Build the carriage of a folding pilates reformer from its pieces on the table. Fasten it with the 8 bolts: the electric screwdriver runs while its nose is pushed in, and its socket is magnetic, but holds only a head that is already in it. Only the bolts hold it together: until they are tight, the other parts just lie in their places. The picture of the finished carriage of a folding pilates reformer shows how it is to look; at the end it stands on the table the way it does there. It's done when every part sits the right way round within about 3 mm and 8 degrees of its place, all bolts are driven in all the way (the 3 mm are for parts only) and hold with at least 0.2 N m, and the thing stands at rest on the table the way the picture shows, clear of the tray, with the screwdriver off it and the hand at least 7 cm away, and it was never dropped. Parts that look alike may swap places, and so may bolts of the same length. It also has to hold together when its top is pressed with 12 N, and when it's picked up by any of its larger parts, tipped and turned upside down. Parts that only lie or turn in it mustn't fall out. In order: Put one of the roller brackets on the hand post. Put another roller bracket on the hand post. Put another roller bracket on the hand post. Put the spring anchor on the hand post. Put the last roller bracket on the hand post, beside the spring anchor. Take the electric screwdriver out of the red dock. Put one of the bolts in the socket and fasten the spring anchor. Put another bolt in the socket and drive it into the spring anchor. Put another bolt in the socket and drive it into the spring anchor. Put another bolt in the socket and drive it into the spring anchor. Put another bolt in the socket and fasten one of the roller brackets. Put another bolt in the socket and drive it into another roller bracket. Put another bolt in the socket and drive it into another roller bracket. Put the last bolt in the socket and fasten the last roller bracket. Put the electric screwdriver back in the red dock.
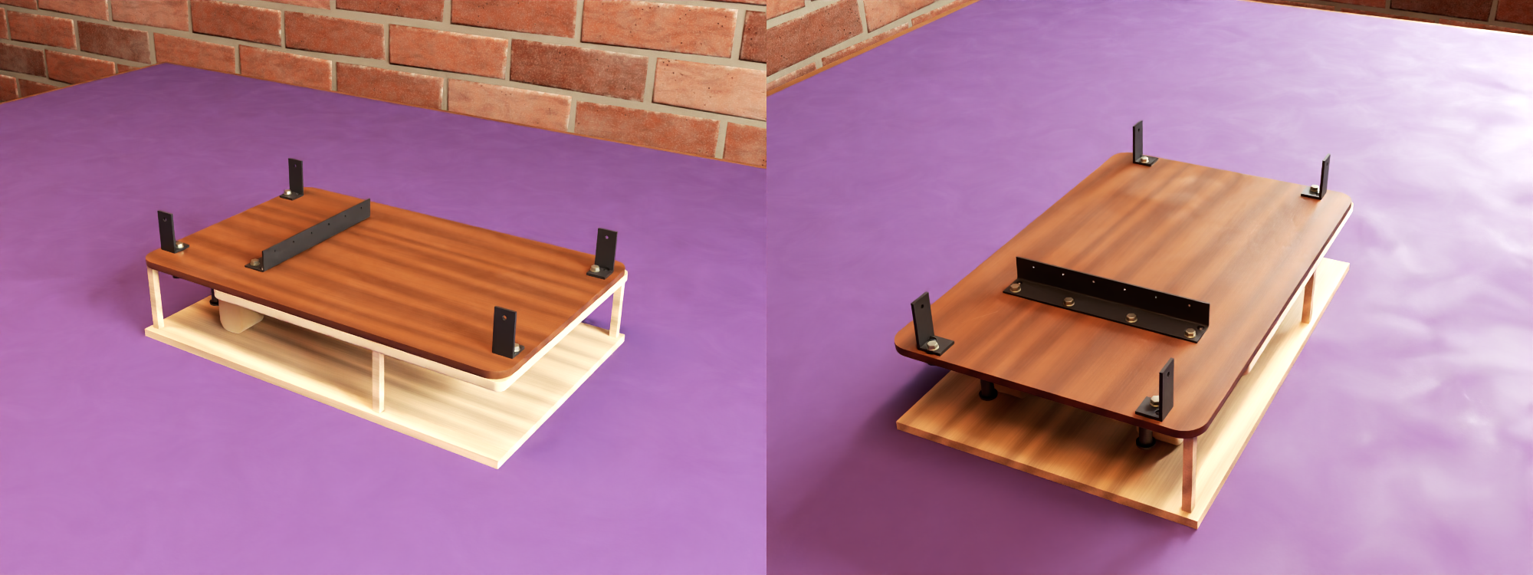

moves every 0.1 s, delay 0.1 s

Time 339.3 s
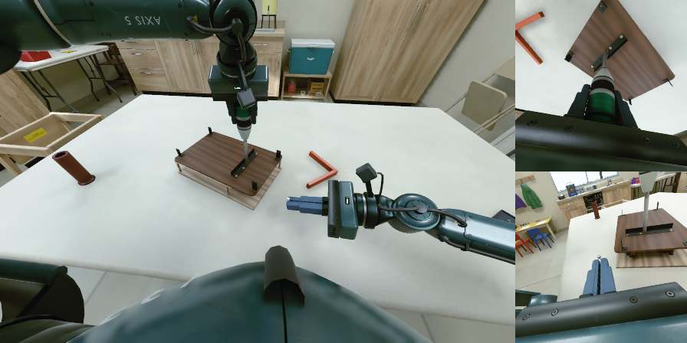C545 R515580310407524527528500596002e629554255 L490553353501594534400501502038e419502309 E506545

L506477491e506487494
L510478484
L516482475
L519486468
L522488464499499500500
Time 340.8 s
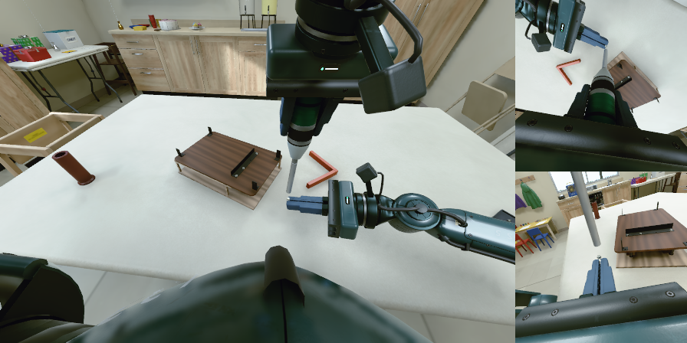C545 R515580310407524527528500596002e629554255 L515536313500594534400500501038e440484300 E506545

hold
hold
hold
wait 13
R500498500 L500499500500496500500
R500495501500500501500 L499499500500489500500e506494494
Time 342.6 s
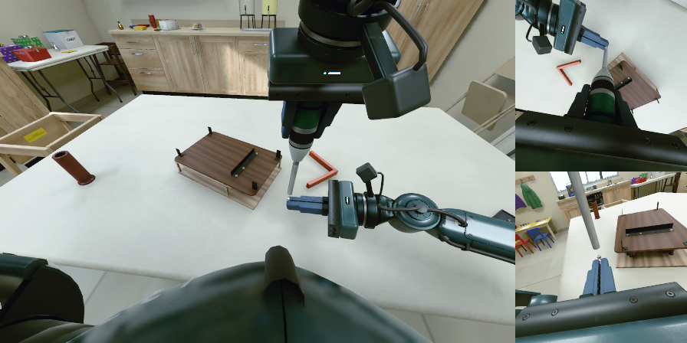C545 R515580310407524527528500596002e629554255 L515536312500594534400500501038e441484300 E506545

R500493501 L499498500500485500500
R501492501 L499498499500483500500
R501493500 L499499499500483500500
R500495500 L499499499500483500500
R500496500 L499499499500485500500
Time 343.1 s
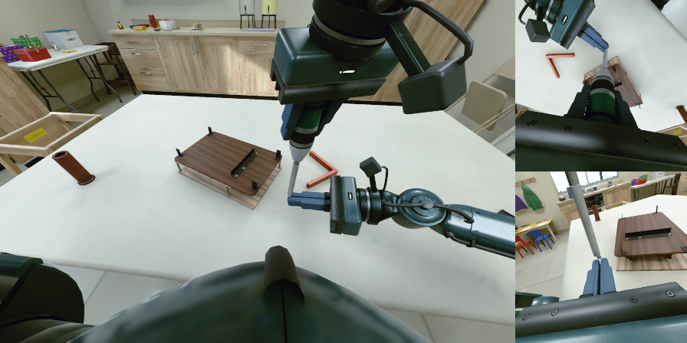C545 R516576310407523527528500596002e629553254 L515536312491594532404500474038e445482297 E506545

L499499499500489500500
L499500499500494500500
R500499499 L500500500500499500500
L500500500500503500500
R499499499 L501500500500506500500
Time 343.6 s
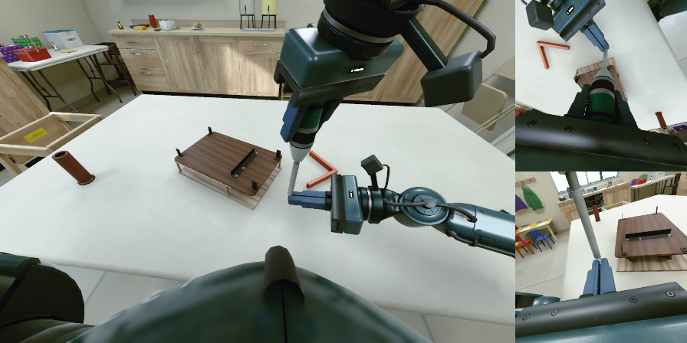C545 R516575310407524527528500596002e629552254 L515536312486594530409500458038e447481296 E506545

R499499500501500501500 L501500500500507500500
L500500500500505500500
R499499501
R500499501 L500500500500497500500
R502499501 L500500500500494500500
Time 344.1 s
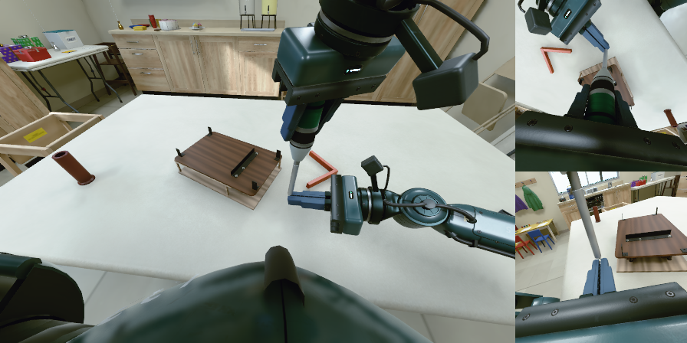C545 R515575310406523527528500596002e629552255 L515536312489594532406500466038e446481297 E506545

R502499500 L499500499500494500500e503497496
R501499499 L499500499500495500500
R500499498 L500500500500499500500
R499499498 L500500501500503500500
R498499498 L500500500500506500500
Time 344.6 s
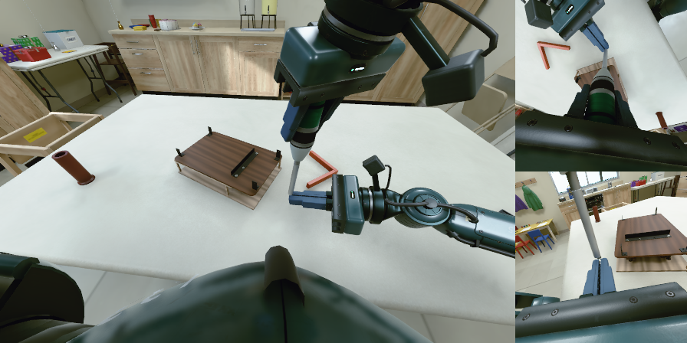C545 R516575310406523527528500596002e630552254 L515536312486594530409500458038e447480296 E506545

R497499500 L500500500500506500500
R498499502 L501500500500504500500
R499500503
R501500503 L500499499500497499500
L500499499499496499500
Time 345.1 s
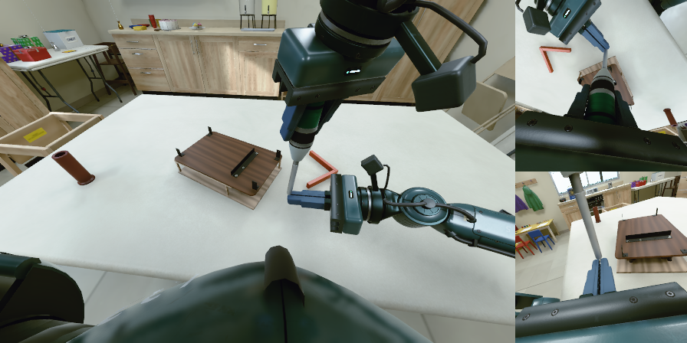C545 R515575310406523527527499596002e629553255 L515536312488594532406499465038e447481297 E506545

R501499499
R500499498 L500499498499499500500
hold
hold
hold
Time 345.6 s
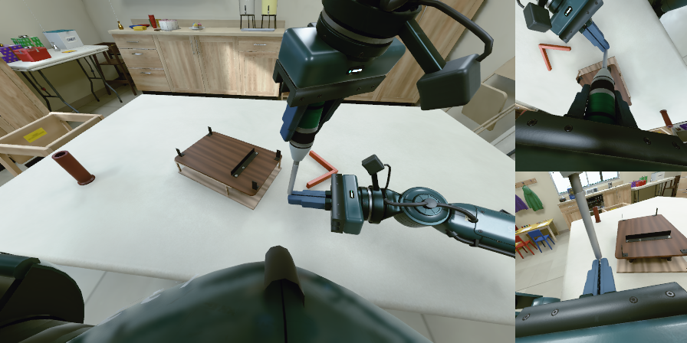C545 R515575310406523527528499596002e629552254 L515536312487594532408500462038e447480296 E506545

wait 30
R500500500500500500515
R500500500500500500508
hold
hold
R500501500
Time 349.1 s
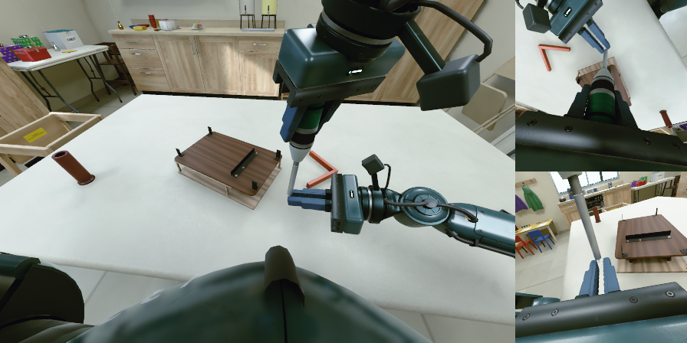C545 R515575310406523527528499596009e629552254 L515536312487594531408500462038e447481296 E506545

R501502500 L500497501
R504502499 L500496501
R507502497 L499495502
R513501496 L497495506
R519499495499500500500 L494496514
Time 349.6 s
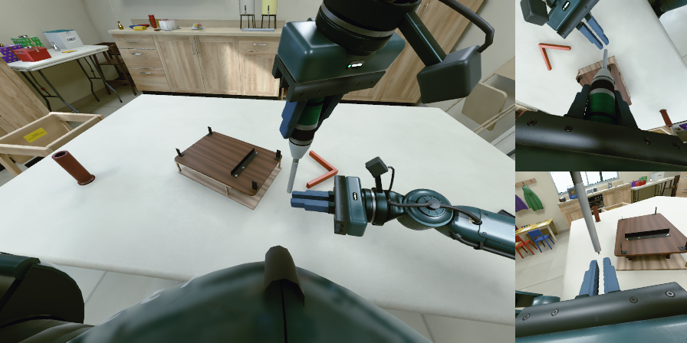C545 R518576309406523527528500596009e630553252 L514535313487594531408500462038e447480296 E506545

R527498496495501499503 L490499523
R533499500490503498503 L486502532500499500500e487507507
R538502506484505498497 L483504538
R542504511477507497500 L481505540500499500500
R545505514473509496500 L481505540
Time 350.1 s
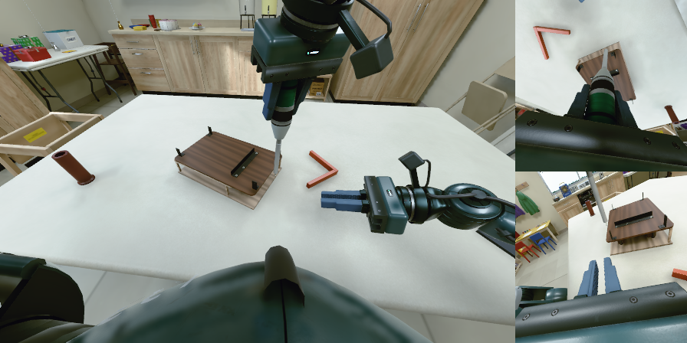C545 R535576310409531527533517593007e633546239 L507536329487594531408500461038e441484300 E506545

R546507515471511496500 L482504540
R548509515470513496500 L483505540500499500500e492509508
R549510514470514495500 L482506541
R549509513471516495500 L482507538
R549509512472517495500 L484509533
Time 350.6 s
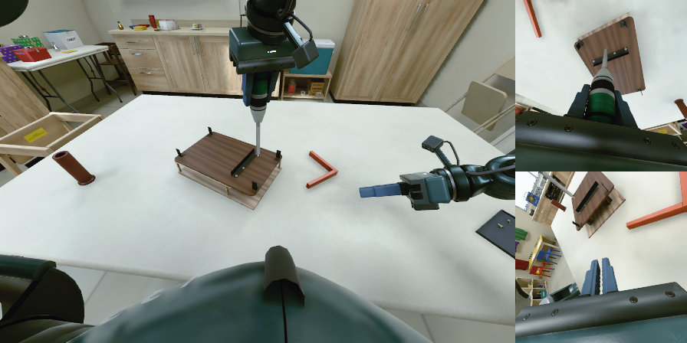C545 R562580318418552524555558560006e634541235 L497540351486594530409500460038e435491305 E506545

R549508510473518494500 L489512524
R548508507474519494500 L493515515
R548508505475521494500 L496516508
R549508503476522493500 L499516503500499500500
R550508501477523493500 L500513500
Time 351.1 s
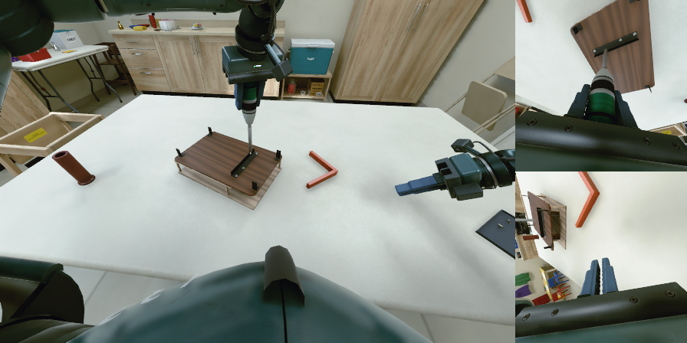C545 R589585322433572520574568502006e634541236 L492548361486594531409500459038e433497309 E506545

R549507500478524493500 L500509499
R549507498479524492500 L499504499
R550508496480525492500
R550509493481526492500 L500499500
R550508491483527491500
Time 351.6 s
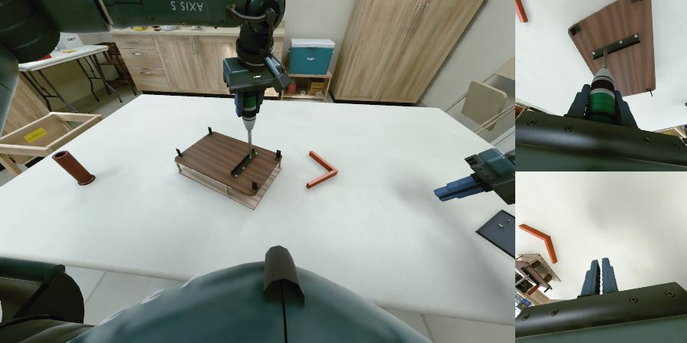C545 R617589320453587515568547443006e634541238 L492552361486594531409500459038e433498310 E506545

R550507490484528490500
R550506488486528490500
R550506486487528490500
R550507484488529490500
R549507483490530489500
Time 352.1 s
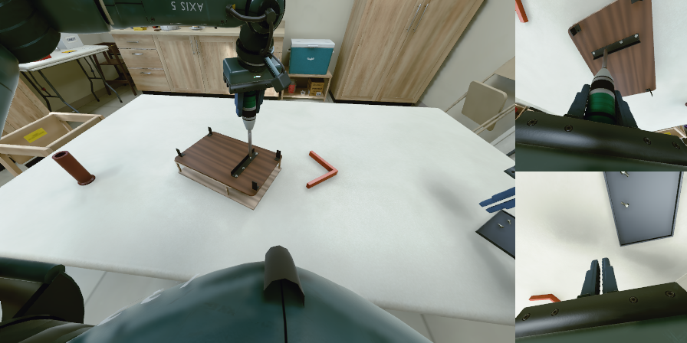C545 R645592314475597508531516406006e634541238 L492552361486594531409500459038e433498310 E506545

R550507482492529488500
R546507482493527489500
R540509483494524491500e500497501
R530512487496518492500
R519514492498512494500
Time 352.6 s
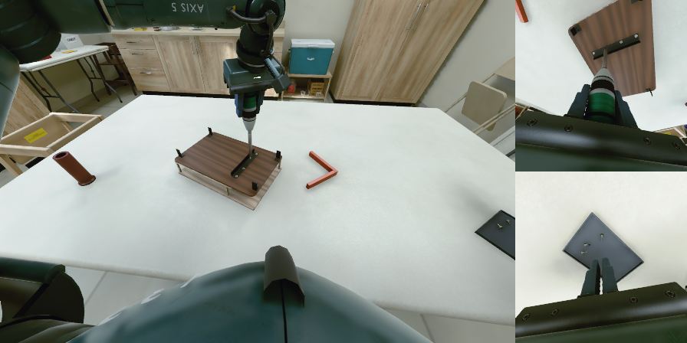C545 R670597304496600501482501402006e634541238 L492552361486594531409500459038e433499310 E506545

R510514495499506497500
R504510498500502499500
R500506499
hold
hold
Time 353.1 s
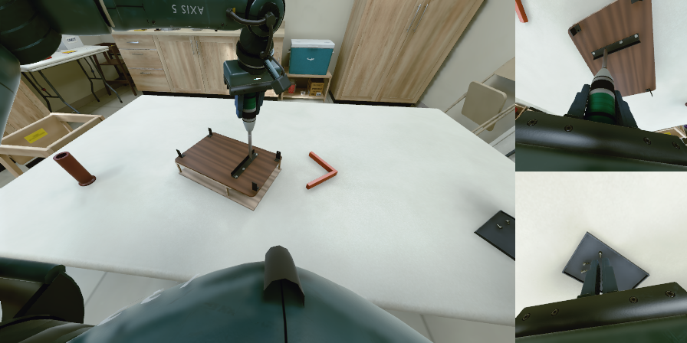C545 R673603302500600500474500403006e634542238 L492553361486594530409500459038e433499310 E506545

hold
hold
hold
hold
hold
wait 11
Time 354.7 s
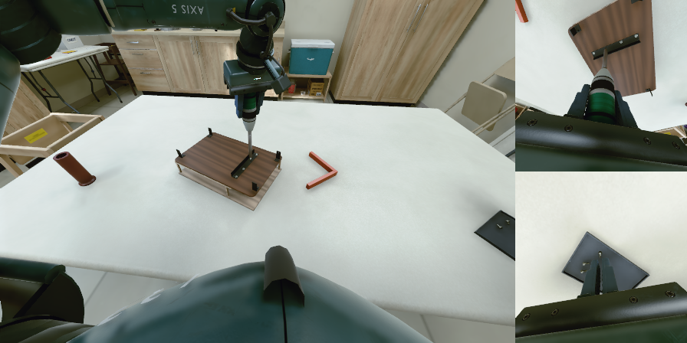C545 R673603302500600500474500403006e634542238 L492553361486594531409500459038e433499310 E506545

hold
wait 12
R500501500500501500500
R500501501500503500500 L500500500
R500503501500506500500 L501501500
R500504501500509500500 L501502501
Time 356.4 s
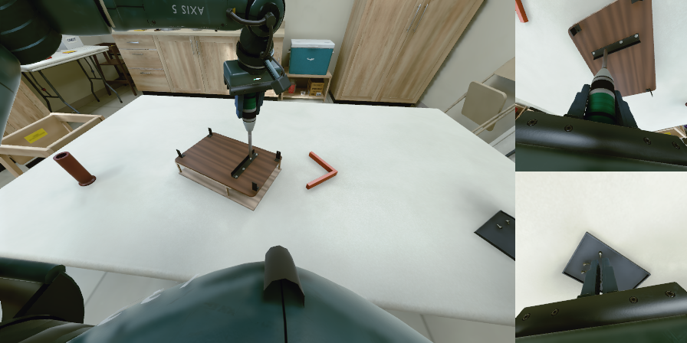C545 R673603302500600500471500404006e634542239 L492553361486594531409500459038e433499310 E506545

R500506500500510500500 L500502501
R500506500500509500500 L500503501
R500506500500506500500 L500502500
R500506500500503500500 L500501499
R500506500 L500501499
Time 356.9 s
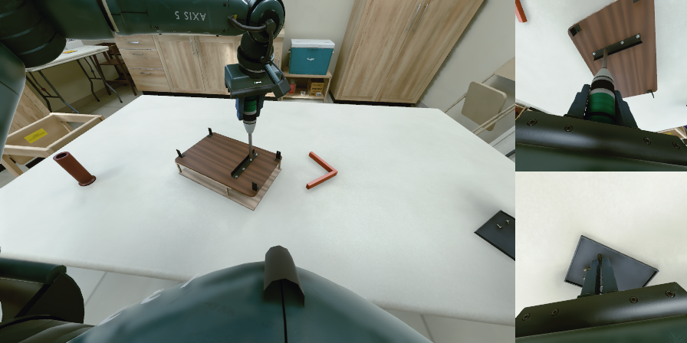C545 R673607303500600500457500410006e634542239 L492554362486594531409500459038e433500311 E506545

R500505500 L500501500
R500504500
hold
L501501499
hold
L501502499
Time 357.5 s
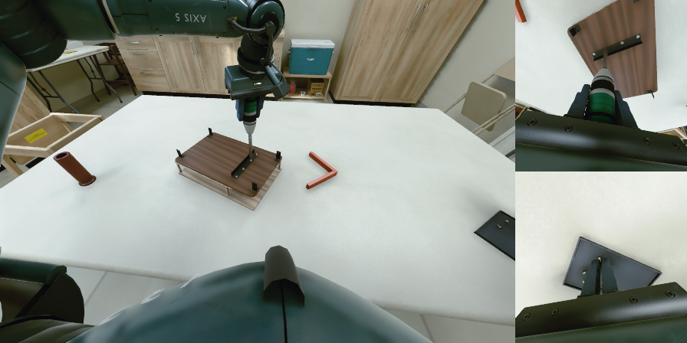C545 R673608303500600500457500410006e634543240 L492555362486594531409500459038e433500311 E506545

hold
L500503500
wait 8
L500502500
L499500499
hold
R500502499 L499500500
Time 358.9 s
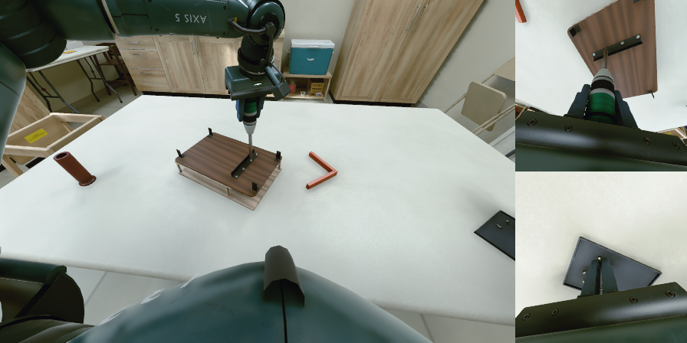C545 R673608303500600500457500410006e634543240 L492555362486594531409500459038e433500311 E506545

hold
hold
L500499499
hold
L500499500
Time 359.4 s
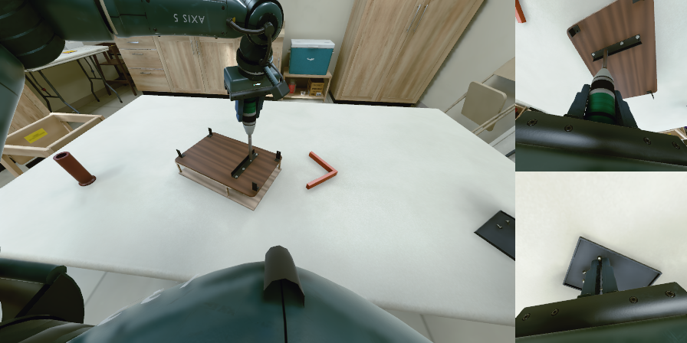C545 R673608303500600501457501410006e634543239 L492555362486594531409500459038e432500311 E506545

hold
L501500500
L501501500
hold
hold
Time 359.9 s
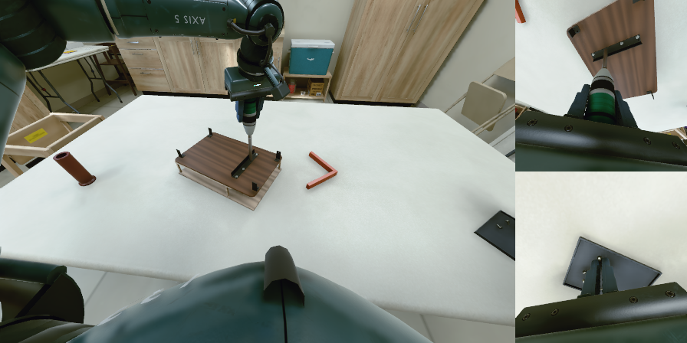C545 R673608303500600501457501410006e634543239 L492556362486594531409500459038e433500311 E506545

hold
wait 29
R500502499499500500494
hold
R500502500500500500500
hold
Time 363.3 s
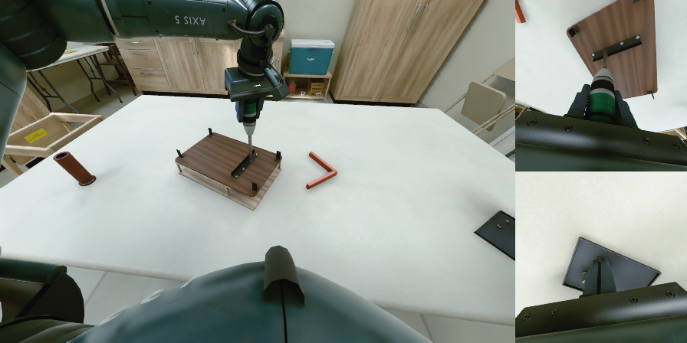C545 R673608303500600500457500410002e634543240 L492556362486594531409500459038e433500311 E506545

R500501500
R500497500 L501500500
R498492500500499500500
R494484502501497501500 L500500500
R487480506501492503500 L500501500
R475482511502485506500 L500502500
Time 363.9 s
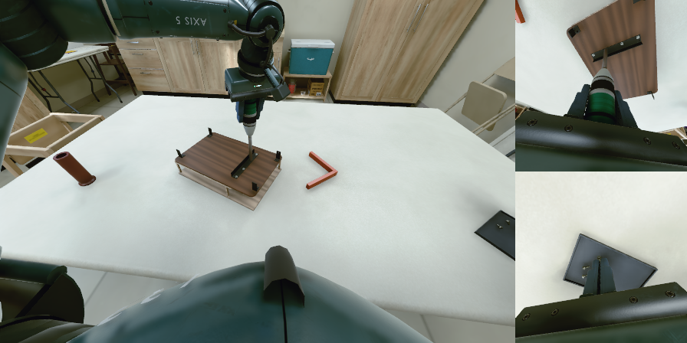C545 R672605303500600501458501409002e634542238 L492556362486594530409500459038e433500311 E506545

R464487515504479508500 L500503500
R455492517506474509500 L500504500
R450495519507471510500 L500505500
R449495519509470511500 L500506500
R448495517510470511500 L500506500
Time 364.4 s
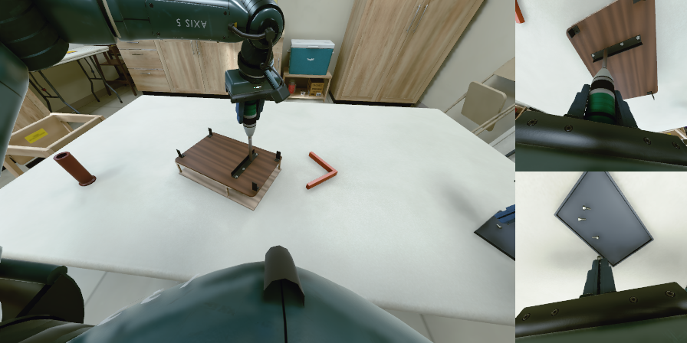C545 R652598311484599506499506400002e634541238 L492557362486594531409500459038e433501312 E506545

R448495515511470510500 L500507500
R449494514513471509500 L500508500
R449494513514472509500 L500508500
R449494512516472508500 L500509500
R450494511517472508500 L500510501
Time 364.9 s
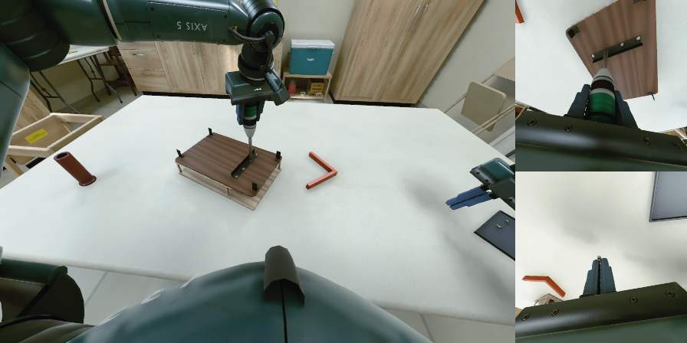C545 R623595319462592512549531419002e634542238 L492557362486594531409500459038e433501312 E506545

R451494509518473508500
R450495507519475508500
R450495505520476507500
R449495504521476506500
R449494503522476506500
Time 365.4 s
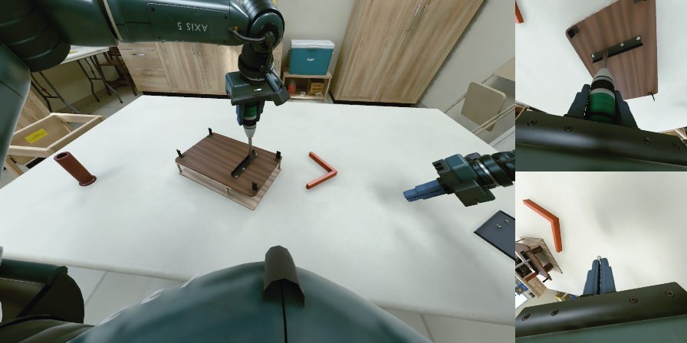C545 R595592323442580518573560468002e634543239 L492558362486594531409500459038e433501312 E506545

R450494500523478506500e500500502
R451494498525479506500
R451493496526480506500
R450493494526481505500
R449493492527482505500
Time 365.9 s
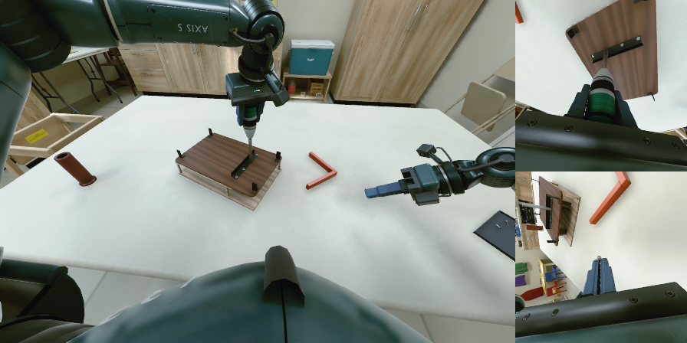C545 R567588323426563523567568529002e633545240 L492558362486594531409500459038e433501312 E506545

R449493491528483505500
R450493490529484504500
R451493489529486504500
R451493489530487504500
R452494488530488504500e494518515
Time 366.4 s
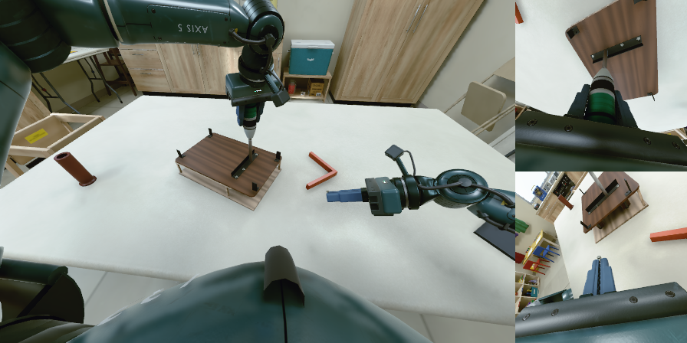C545 R539584317414543526545543579002e632551244 L492558362486594531409500459038e433501312 E506545

R456495488527490503500
R464496489523493503500
R475497491516495502500
R486498495509497501500
R494500498504499500500
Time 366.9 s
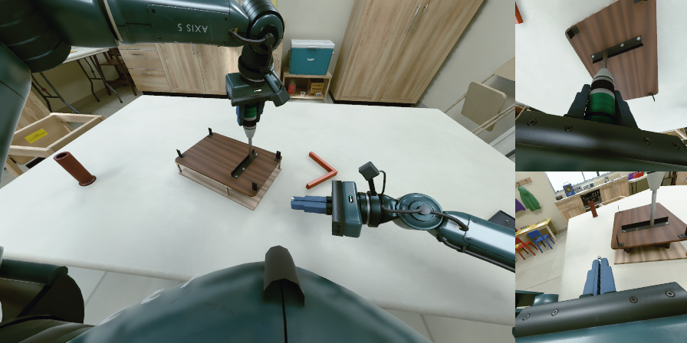C545 R517581311407525527529503596002e628561251 L492558362486594531409500459038e433501312 E506545

hold
R500500501
hold
hold
hold
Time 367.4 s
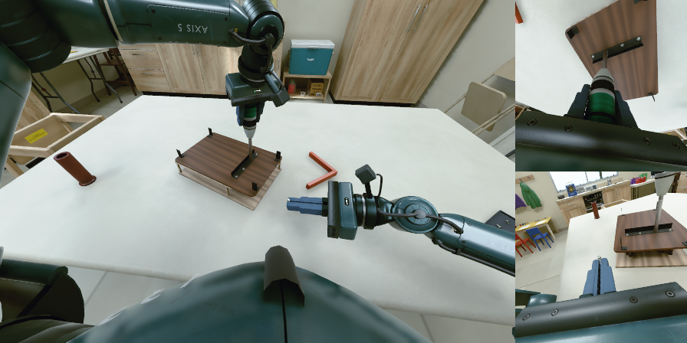C545 R516581310407524527528500596002e628561252 L492558362486594531409500459038e433501312 E506545

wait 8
L500505501500499499500
L500502501500496499500
L500499501500492499500
L500497500500492500500
L501497500500500500500
L501497501500506499500
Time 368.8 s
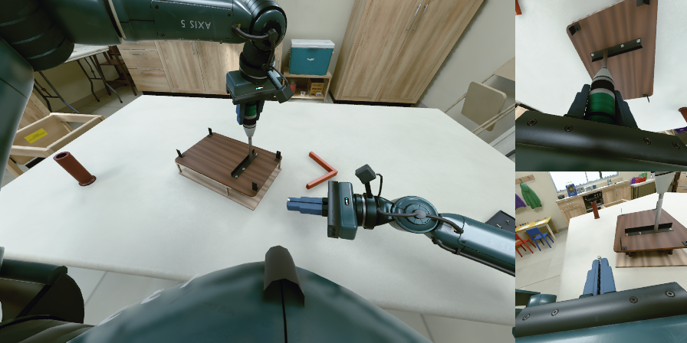C545 R516581310407524527528500596002e628561252 L492557362483594529413500451038e434501312 E506545

L500496500500500499500
L500496499501492499500
L501496499501497500500
L501498500500506500500
L500498501500504500500
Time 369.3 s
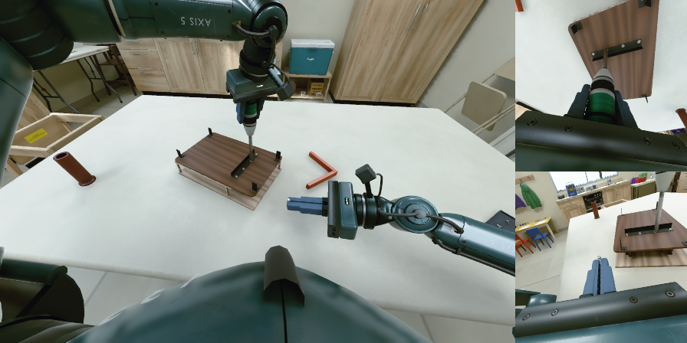C545 R516581310407524527528500596002e628561252 L492556362483594529413500450038e434500312 E506545

L501498501500498500500
L504498503
L505499504500499500500
L504499504
L503499502
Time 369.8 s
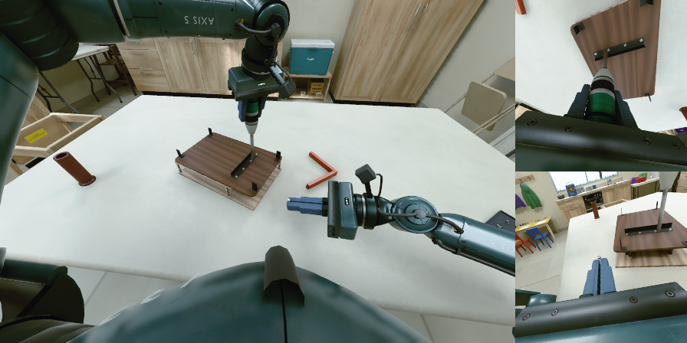C545 R516581310407524527528500596002e628561251 L493556363484594529413500451038e436501312 E506545

hold
hold
L500499500
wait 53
L500498500
L500496500
L500493500
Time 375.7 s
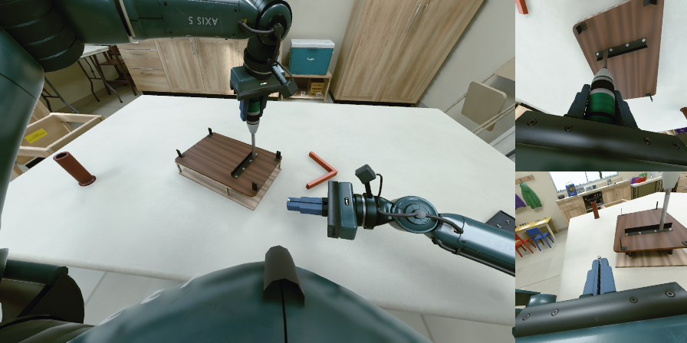C545 R516581310407524527528500596002e628561251 L494556364484594530413500451038e437501312 E506545

L500487499
L501480498
L503477493
L505478486
L509481476e503485491
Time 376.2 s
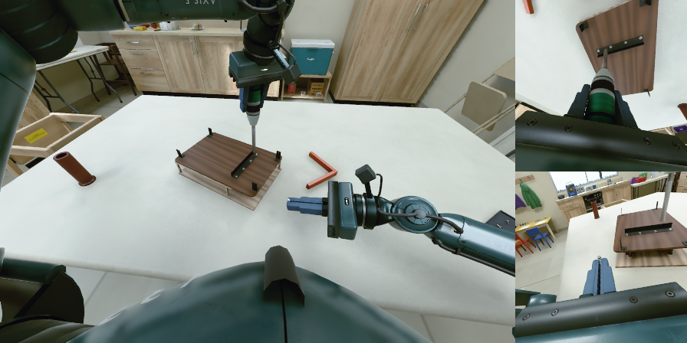C545 R516581310407524527528500596002e628561251 L494548362484594530413500451038e437498311 E506545

L512486468500499500500
L515489463
L516490461
L516491461500499501500
L516493460
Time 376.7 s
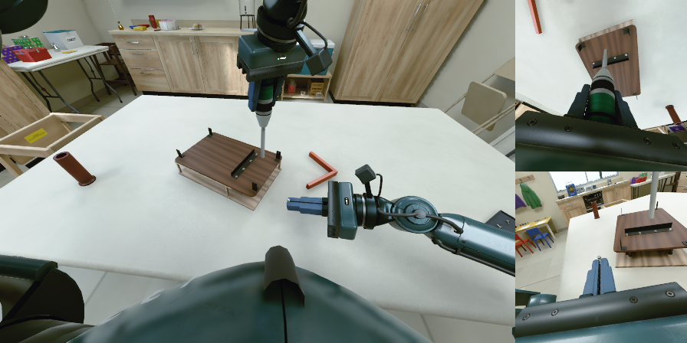C545 R516581310407524527528500596002e628561251 L501541345484594530413501451038e439491306 E506545

L515493460e509487489
L515492460
L515493460499499500500
L515496462
L513498468
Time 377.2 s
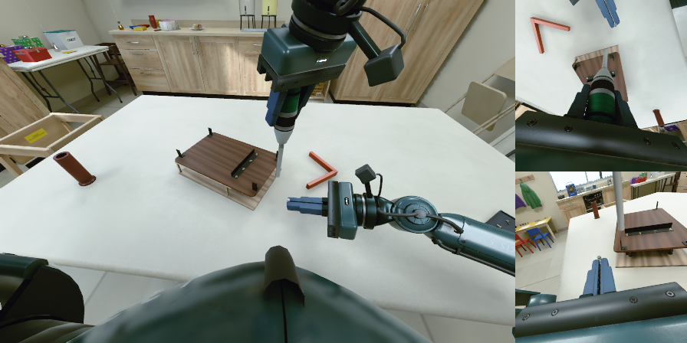C545 R516581310407524527528500596002e628561252 L510537323483594529414500449038e445484300 E506545

L510499476e509492492
L505502485
L502503493
L501502498
hold
